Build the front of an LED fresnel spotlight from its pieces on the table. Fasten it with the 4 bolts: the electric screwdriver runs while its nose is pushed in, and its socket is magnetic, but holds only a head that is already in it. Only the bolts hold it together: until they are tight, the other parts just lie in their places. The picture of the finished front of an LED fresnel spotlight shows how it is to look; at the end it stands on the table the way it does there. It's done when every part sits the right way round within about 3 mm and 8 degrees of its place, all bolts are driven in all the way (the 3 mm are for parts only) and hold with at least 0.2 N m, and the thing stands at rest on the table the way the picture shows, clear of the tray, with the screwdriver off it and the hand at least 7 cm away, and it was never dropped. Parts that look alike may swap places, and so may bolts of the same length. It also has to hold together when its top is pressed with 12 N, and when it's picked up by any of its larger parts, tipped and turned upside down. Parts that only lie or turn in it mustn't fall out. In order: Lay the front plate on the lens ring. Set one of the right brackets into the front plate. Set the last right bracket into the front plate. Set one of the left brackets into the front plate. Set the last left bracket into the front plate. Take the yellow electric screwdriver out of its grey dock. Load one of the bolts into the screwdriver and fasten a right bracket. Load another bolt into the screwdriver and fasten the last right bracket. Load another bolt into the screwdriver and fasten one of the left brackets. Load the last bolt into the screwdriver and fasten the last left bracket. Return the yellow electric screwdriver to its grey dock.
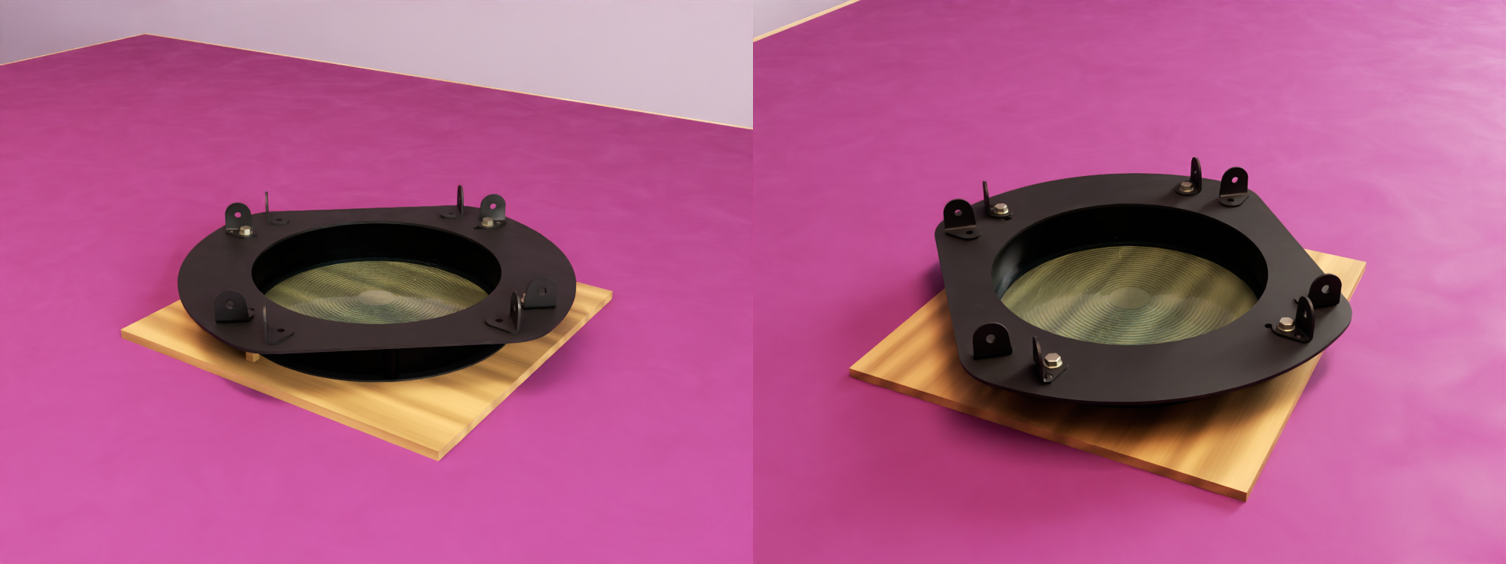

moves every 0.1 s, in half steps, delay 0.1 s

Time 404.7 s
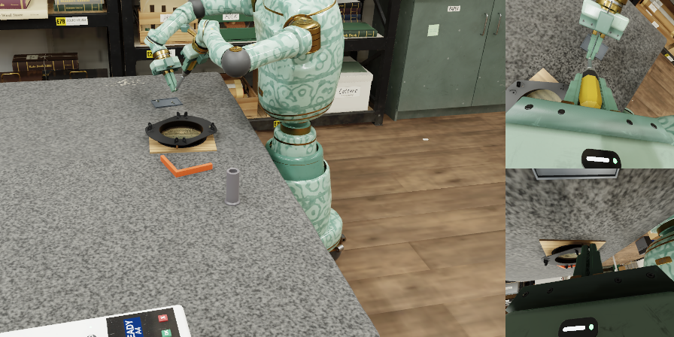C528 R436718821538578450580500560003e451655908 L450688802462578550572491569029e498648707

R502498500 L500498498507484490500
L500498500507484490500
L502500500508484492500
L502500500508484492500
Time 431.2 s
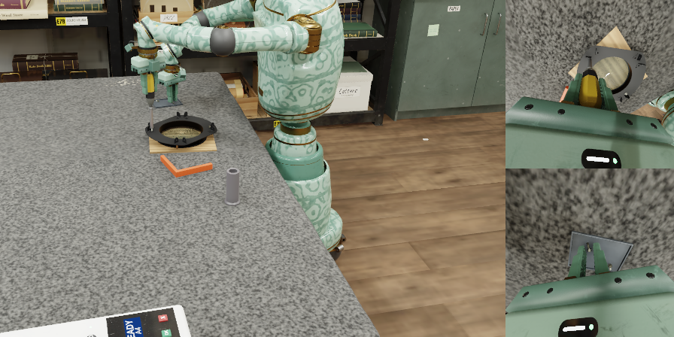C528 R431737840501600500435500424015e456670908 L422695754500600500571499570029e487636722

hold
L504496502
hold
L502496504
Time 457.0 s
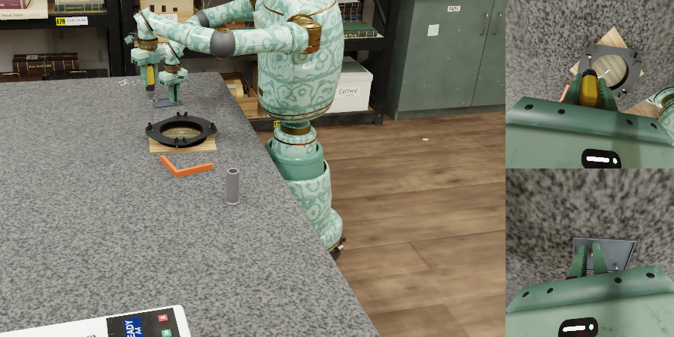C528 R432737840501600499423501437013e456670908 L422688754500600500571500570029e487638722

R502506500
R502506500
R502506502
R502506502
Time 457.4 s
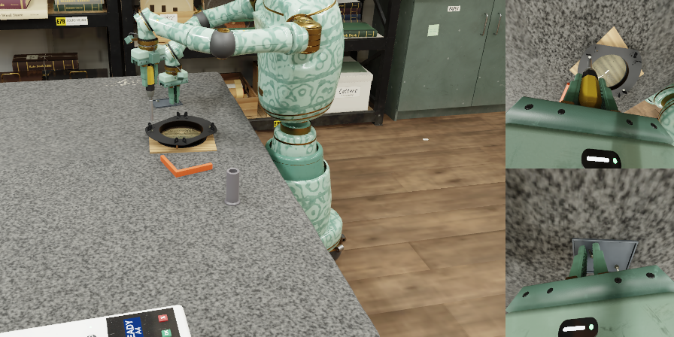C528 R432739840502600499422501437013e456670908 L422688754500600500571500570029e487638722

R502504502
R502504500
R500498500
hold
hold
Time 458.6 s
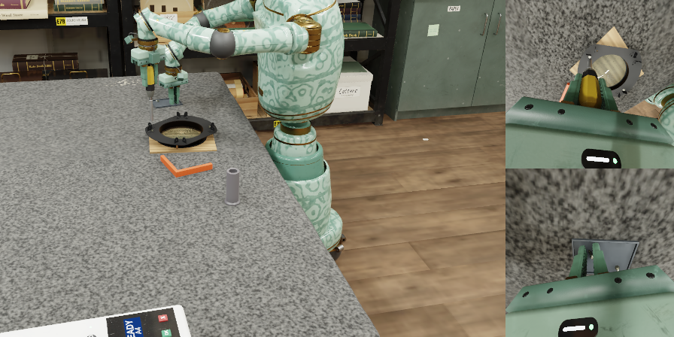C528 R432740840501600499422501437003e456671908 L422688754500600500571500570029e487638722

hold
hold
hold
hold
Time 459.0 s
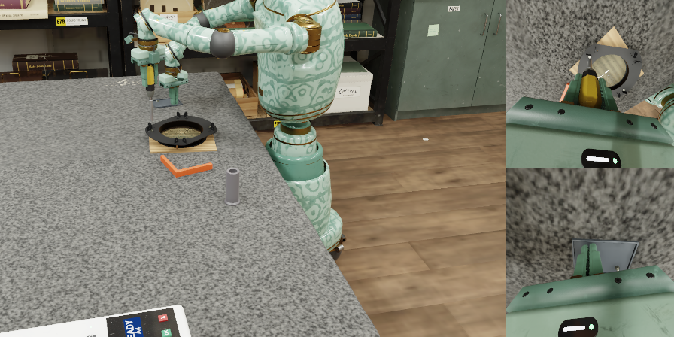C528 R432740840501600499422501437003e456671908 L422688754500600500571500570029e487638722

hold
hold
hold
hold
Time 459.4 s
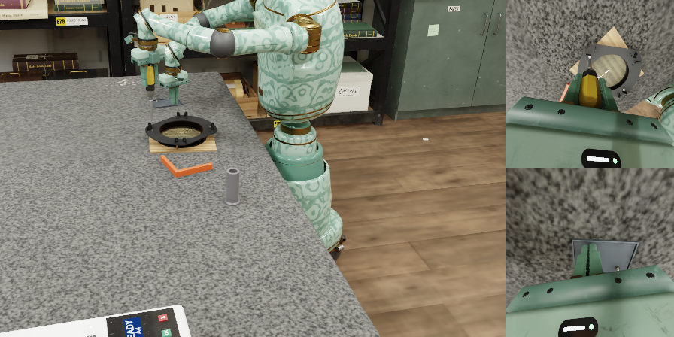C528 R432740840501600499422501437003e456671908 L422688754500600500571500570029e487638722

hold
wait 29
R500496502 L504496502
R500482502 L513494511504500504500
R500466500500502500500 L523490525510500507500
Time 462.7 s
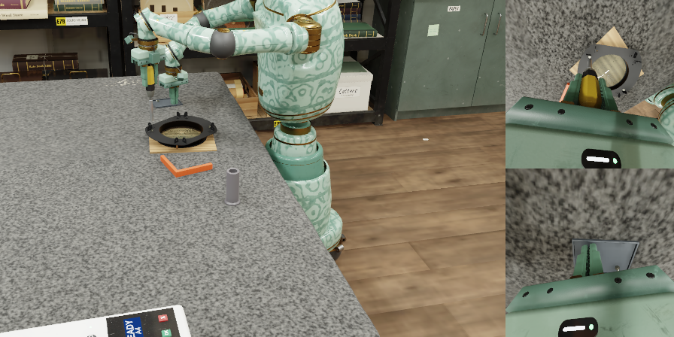C528 R432739840502600500422501437003e456671908 L422688754500600500571499570029e487638721

R502450498498510500500 L538486542517500513500
R504444494496522498500 L549484558523500517500
R504456492496540494500 L558480569527500519500
R503476490493552490500 L560476575529500521500
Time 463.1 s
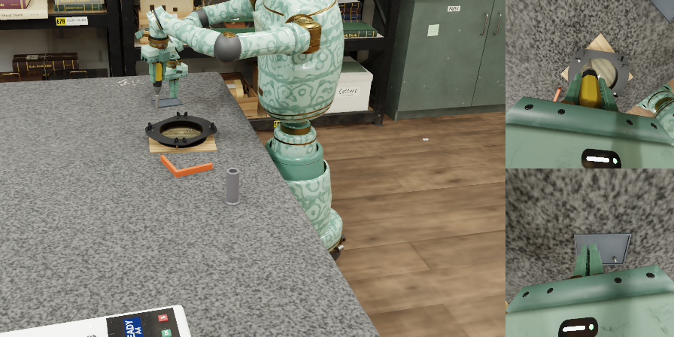C528 R432729839502600497416500446003e454665909 L431686764489598514571498570029e494640711

R503486488491560488500 L562476577529500521500
R503488488491562486500 L562476577529502521500
R501486488493560486500 L564476577529502521500
R501486488495560486500 L564476575529500523500
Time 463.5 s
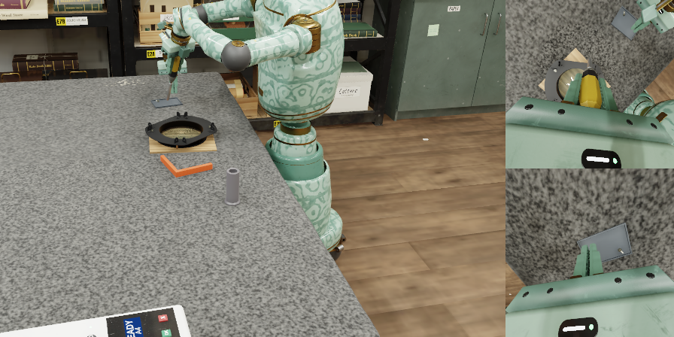C528 R432726837507599491402506482003e454664910 L441681779476592531572496569029e499644706

R501488488495560484500 L562478571529500521500
R501490488495560482500 L551482561525502517500
R501488486497560482500 L528494543516502509500
R501488486499560480500 L507504526506500506500
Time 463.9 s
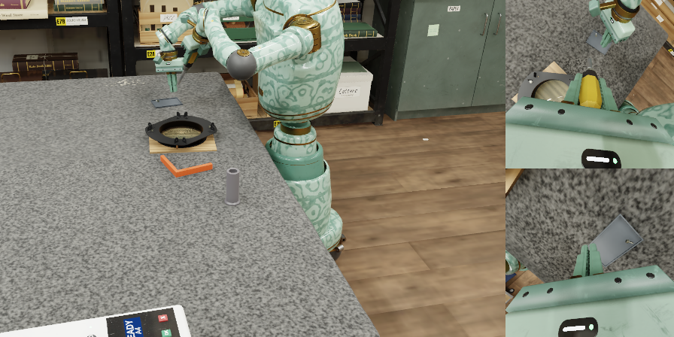C528 R432724834514597482407519530003e454662910 L454677794463579549573493568029e503650703

R501490486499560480500 L499508514502500502500
R503490488499558478500 L498506508
R503488490501558478500
R503486490503558478500 L500498500
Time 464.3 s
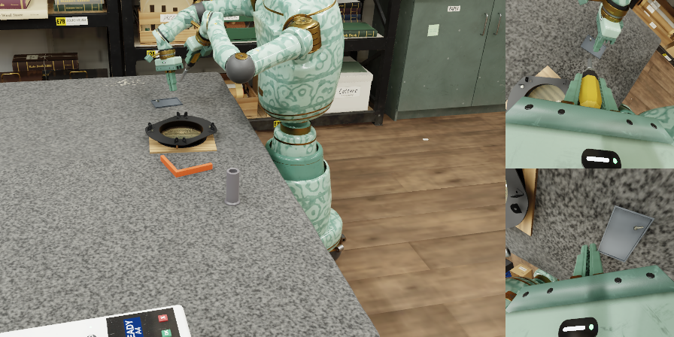C528 R432722832519595475428530562003e453661910 L454679797462578550573492568029e502652704

R501486488503558476500
R501486488503556474500
R501488490503554474500
R501486490505554472500
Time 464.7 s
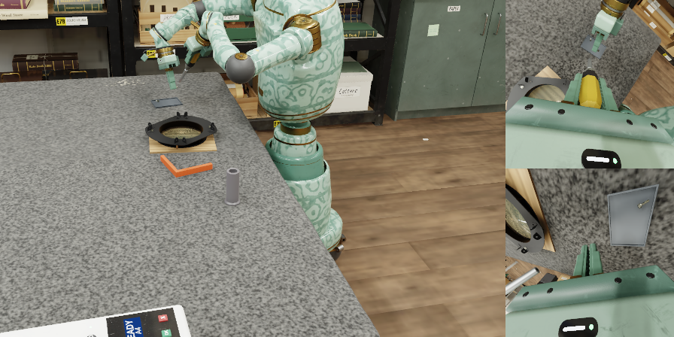C528 R432719830524592469466538586003e453659910 L454679797462578550573492568029e502652704

R501486488507554472500
R501486488506556470500
R501488488506554470500
R501488490508552468500
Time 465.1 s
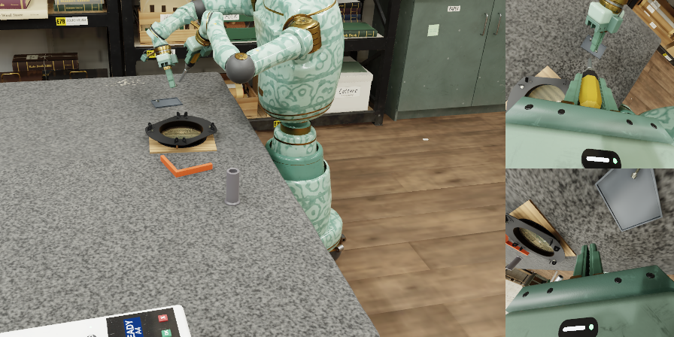C528 R433717828529588462511536592003e453657910 L454679797462578550573492568029e502652704

R501486490508552468500
R501486490510552465500
R501488490510550465500
R501490488510548465500
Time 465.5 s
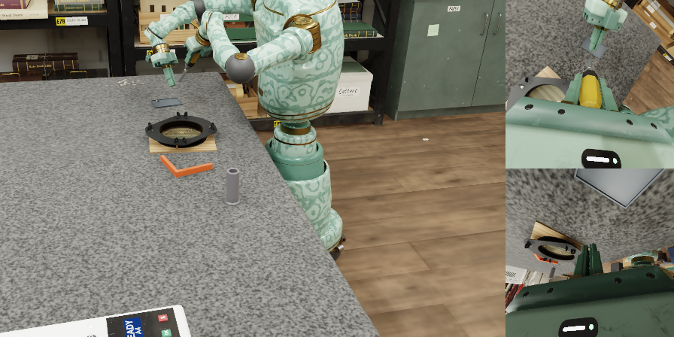C528 R433715826534583456553522582003e452656910 L454679797462578550573492568029e502652704

R507498484510542469500
R511508481509532476500
R513516481505518486500
R513518485
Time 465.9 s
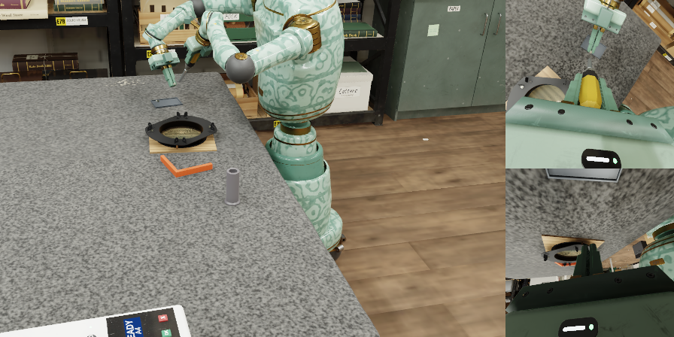C528 R435715822538578451579500561003e451656908 L454679797462578550573492568029e502652704

R508512492
hold
hold
hold
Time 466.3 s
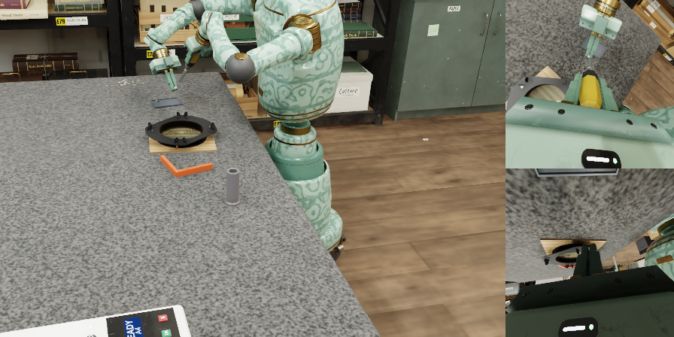C528 R436717821538578450580499560003e451657907 L454679797462578550573492568029e502652704

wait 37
L498504502
L492516508
L489524513
L487528515
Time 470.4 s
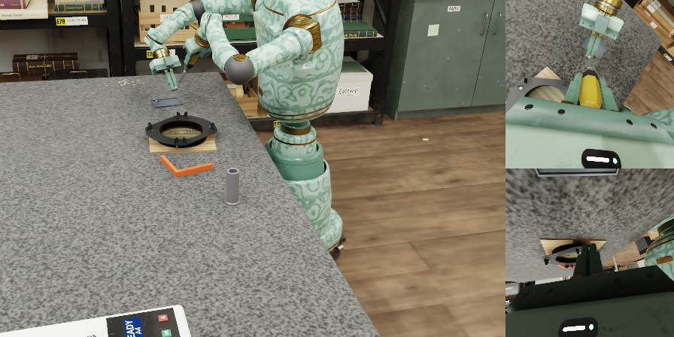C528 R436717821538578450580499560003e451657907 L452681798462578550573492568029e501653705

L489524515
L493518510
L496510508
L496506506
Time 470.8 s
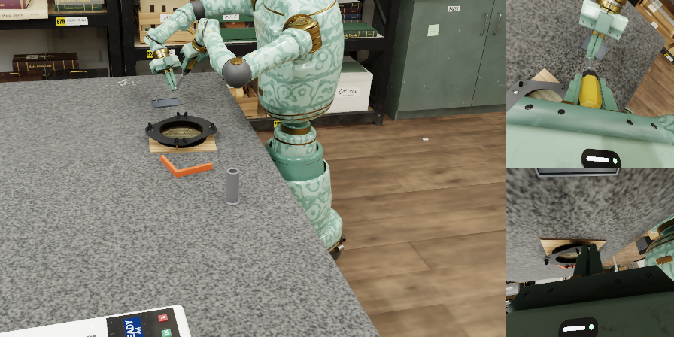C528 R436717821538578450580499560003e451657907 L450686801462578550573492568029e499657708

L498504504502496498500
L500502502506488494500
R502496500 L500500500507484490500
L500498500509484490500
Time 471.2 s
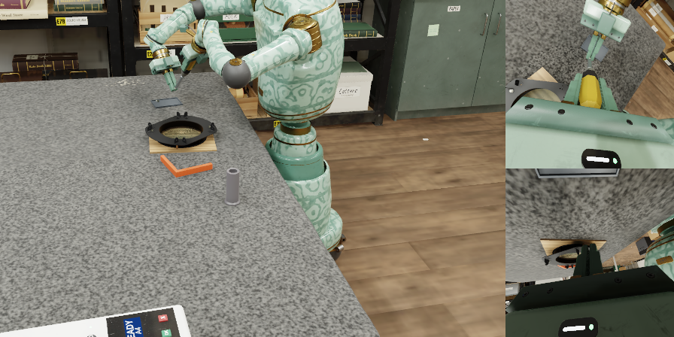C528 R436717821538578451580499560003e451657907 L449687801461578550569488571029e499658708

L500500500509484490500
L502502500507482490500
L502502500507482490500
L502500502507484490500
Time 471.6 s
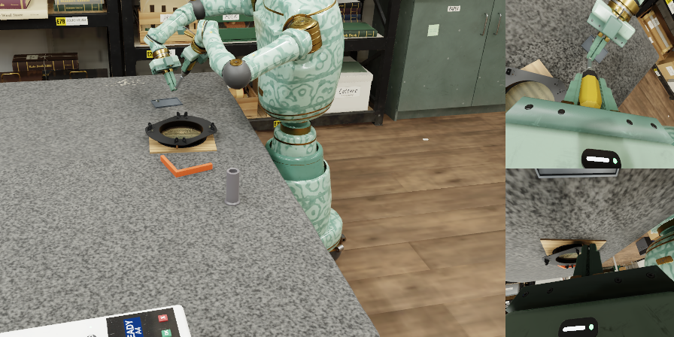C528 R436717821538578451580499560003e451657908 L449687801462577550559479578029e499658708

L502500504507484490500
L500498506507484490500
L500498506507484490500
L498498504509482490500
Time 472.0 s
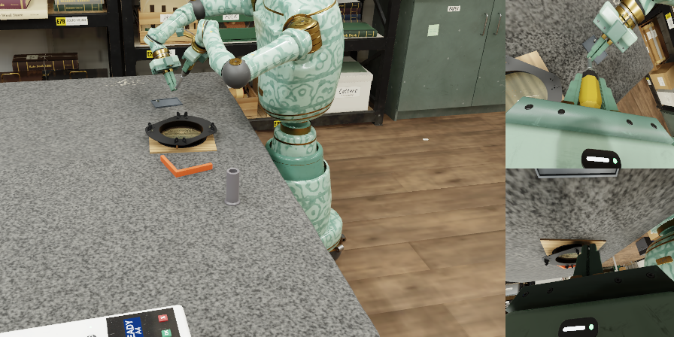C528 R436717821538578451580499560003e451657908 L450687802462578550547470583029e499658709

L498498502509482490500
L496498500510484492500
L498500500510484492500
L498502498507484490500
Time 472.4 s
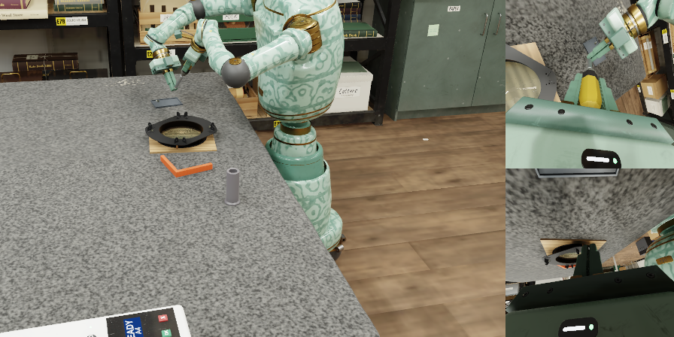C528 R436717821538578451580499560003e451657908 L449687802461578550534462586029e498657709

L500502498498504504500
L502502500481536525500e500510502
L504502502470558540500
L502500502466566544500
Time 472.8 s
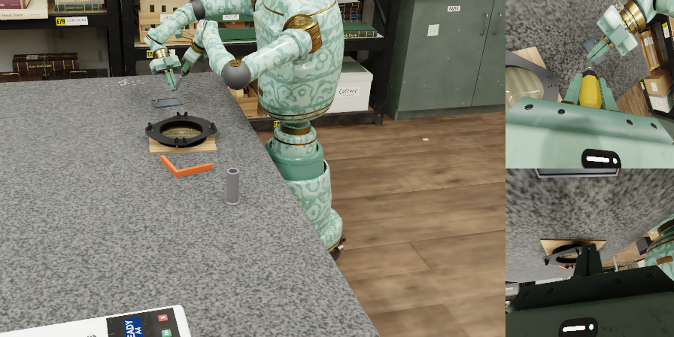C528 R436717821538578451580499560003e451657908 L449687801461577550547470583029e499659709

L500500502466568544500
L500500502466568542500
L500500500466566542500
L502498500466566542500
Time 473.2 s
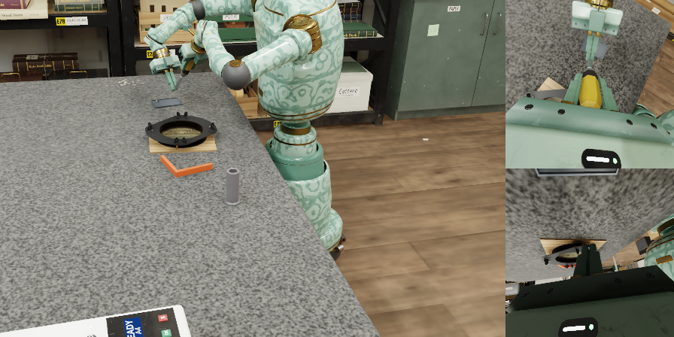C528 R436717821538578450580499560003e451657908 L449688802462577551585508551029e499659709

L502498500483532521500
L502500502509480488500
L502500502526444465500
L502500502532434458500
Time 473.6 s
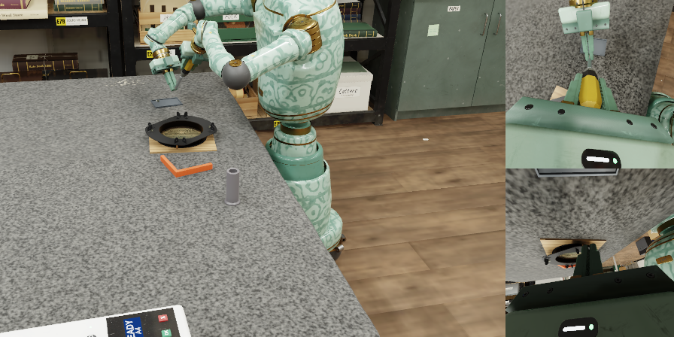C528 R436717821538578451580499560003e451657908 L449688802462577551589515544029e499659709

L500498500524450469500
L500498500511478485500
hold
hold
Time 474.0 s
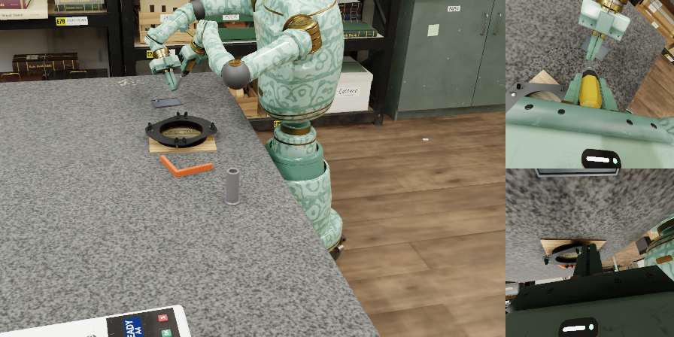C528 R436717821538578450580499560003e451657908 L449688802462577550573492568029e498659709

hold
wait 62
R502500500500502500514
R502500500500502500506
R500498502500500500500 L504496500
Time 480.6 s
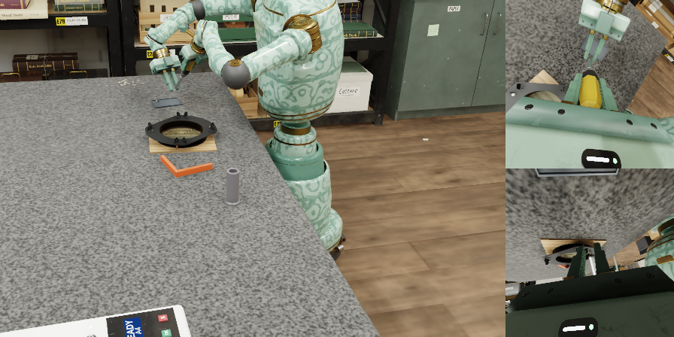C528 R436717821538578450580499560015e451657908 L449688802462578550573492568029e498659709

R494488508 L508486492
R487480517502498502507 L511478483498500498500
R476482531508498510500 L509478478488500491500
R466494542517494519500 L505482476479500483500
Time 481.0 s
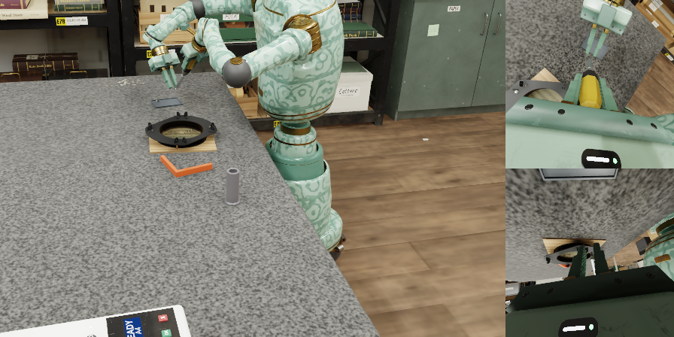C528 R434714823537579451580500560015e451656909 L450685800463579549573492568029e499657708

R458516550527490529500 L499488478473500479500
R455534554538486536500 L497492478471498479500
R453542554542484540500e489474481 L497494478471498479500
R453542554542484540500 L497494478471500477500
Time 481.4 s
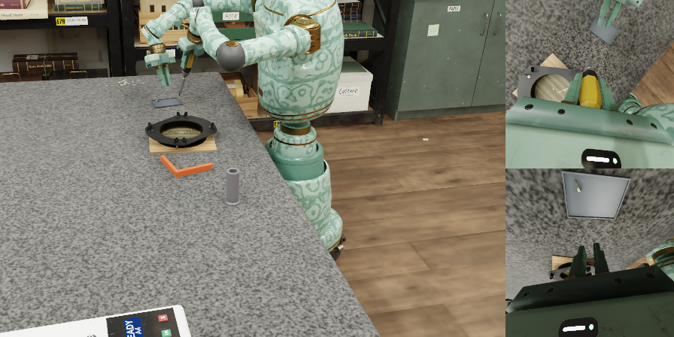C528 R425719834521594473574503567015e451651909 L450684795476592532572495569029e494645711

R458542548538486534500 L497492480471500477500
R468546540529488527500 L497492480471500477500
R479548525519492515500 L497494478471500479500
R491548512510496507500 L497500480475500481500
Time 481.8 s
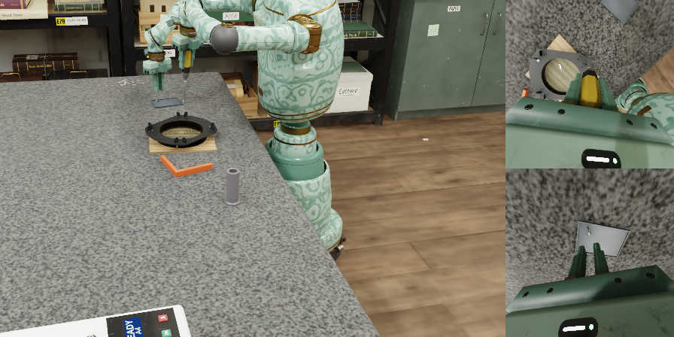C528 R416728843501600497567501574015e449649904 L450683790492599512571497570029e489633719

R500542504 L499508488483500487500
R502532502 L500514494492500494500
R504520498 L502514498496500498500
R504510498 L502510500
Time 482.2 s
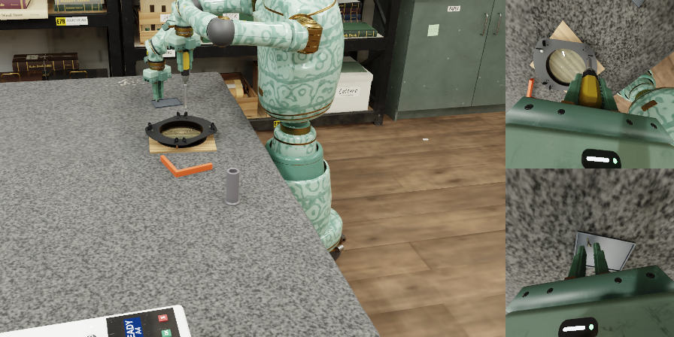C528 R416736844500600500566500575015e448653902 L449685787500600501571499570029e486629725

R502504500
hold
R500498500
hold
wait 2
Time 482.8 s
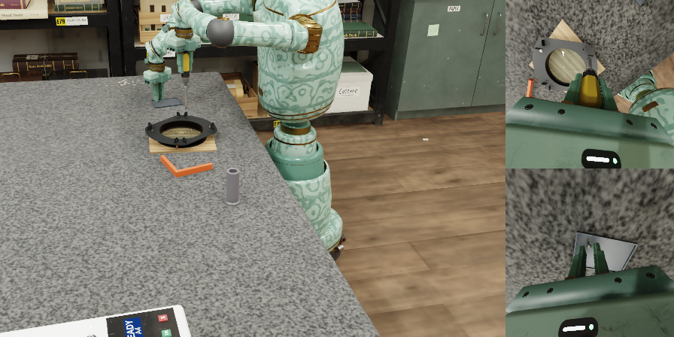C528 R416737844500600500566500575015e449654902 L449687787500600500571499570029e486630725

hold
hold
hold
hold
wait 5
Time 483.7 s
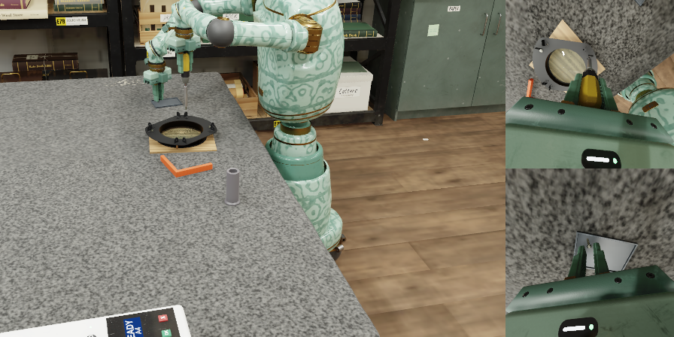C528 R416737844499600500566500575015e448654902 L449687787500600500571499570029e486630725

hold
hold
hold
hold
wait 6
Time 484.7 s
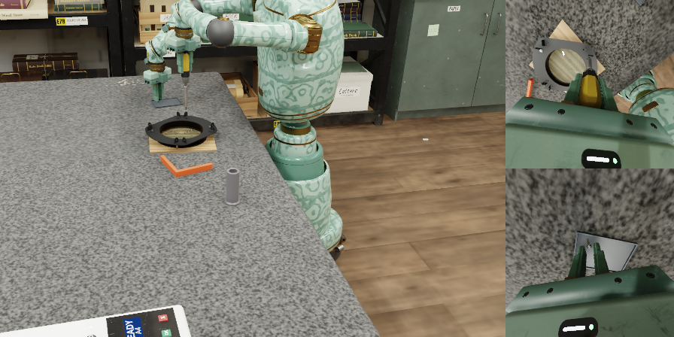C528 R416737844499600500566500575015e448654902 L449687787500600500571499570029e486630725

hold
hold
hold
hold
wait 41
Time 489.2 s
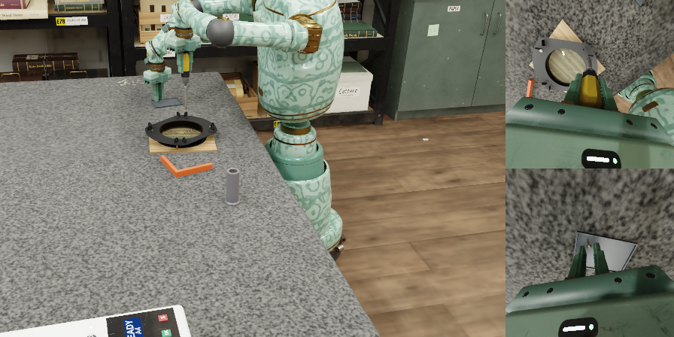C528 R416737844499600500566500575015e448654902 L449687787500600500571499570029e486630725

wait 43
L502504498
L502514498
L504522498
L504524498e500526494
